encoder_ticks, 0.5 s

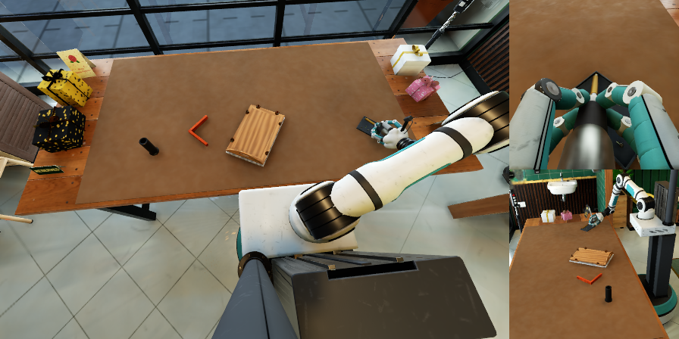R joints 69 60 93 90 58 0, 478 -487 63, 88 9 -48, -35 -55 -75, 20, tips 0 -21 143, 17 -6 141, 10 12 140, -10 13 141, -19 -6 142. Torso joints 675. Base. Camera -1 178 837, 38 -4 -92, -10 -100 0
2831,2730,3104,3067,2706,2050,20,0,-21,143,17,-6,141,10,12,140,-10,13,141,-19,-6,142,675,0,0,2048

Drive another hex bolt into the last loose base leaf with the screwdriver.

2827,2733,3101,3071,2703,2047,5,-2,-3,132,-5,-1,127,-2,-5,125,2,-6,125,7,-2,124,675,0,0,2048
